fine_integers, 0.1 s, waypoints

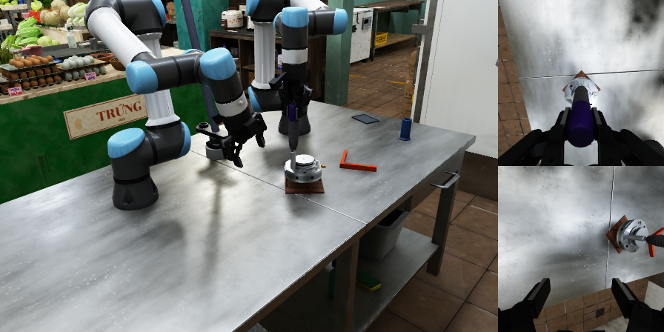R 463 -264 231, -1 34 -94, 1 94 34, 85. L 423 -27 284, 0 0 -100, -100 6 0, 31. Camera 1184 -959 673, -65 62 -43, 70 71 -4
46312,-26390,23118,-108,-30837,-5432,8501,42299,-2660,28395,21512,-22879,18,3081

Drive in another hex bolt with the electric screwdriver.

46297,-26354,23116,-235,-30900,-5364,8500,42272,-2634,27762,21528,-22878,-70,0
